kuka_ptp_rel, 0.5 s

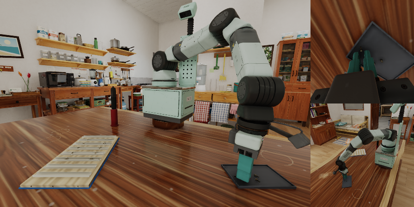R joints -75 71 -33 82 47 44 123, 320 413 24, -1 -4 -100, -99 16 0, 11. Camera 739 405 270, -82 -55 -16, -56 83 1

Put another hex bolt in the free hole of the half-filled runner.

PTP_REL {A1 0.14, A2 0.58, A3 0.25, A4 -0.35, A5 0.16, A6 -0.31, A7 0.01}
